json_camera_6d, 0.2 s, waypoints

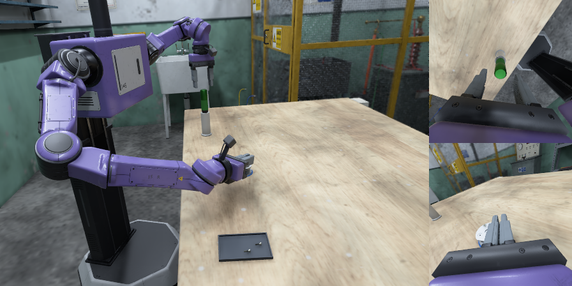R 104 50 906, 64 -17 75, 76 25 -59, 6. L -48 -247 1230, 5 92 38, -92 19 -34, 58. Camera 469, -5 -92 -38
{"right": {"position": [0.104, 0.050, 0.906], "rotation": [0.090, -0.952, -0.291, 0.764, 0.254, -0.593], "gripper": 0.006}, "left": {"position": [-0.048, -0.247, 1.230], "rotation": [0.391, 0.332, -0.858, -0.919, 0.192, -0.344], "gripper": 0.058}}

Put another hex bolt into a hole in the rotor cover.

{"right": {"position": [0.106, 0.054, 0.918], "rotation": [0.008, -0.951, -0.309, 0.796, 0.193, -0.574], "gripper": 0.000}, "left": {"position": [-0.048, -0.247, 1.230], "rotation": [0.390, 0.333, -0.858, -0.919, 0.192, -0.344], "gripper": 0.058}}
